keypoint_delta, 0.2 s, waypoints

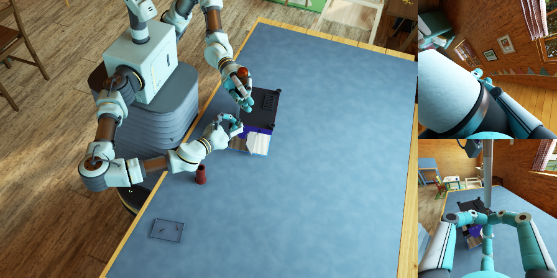R 107 932 801, 69 12 72, 58 50 -64, 0, tips 0 -8 133, 6 4 133, -6 4 132. L 131 755 729, 39 2 -92, 92 -1 39, 18, tips 0 -20 140, 13 -12 155, -12 -7 154. Base. Camera 2034, 1 79 61, 100 -1 0

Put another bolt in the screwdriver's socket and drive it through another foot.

R500493499499501501500501501t500504498i496497497m505498497 L500499500504501502495501498t504486488i501507500m502509498 B500501500
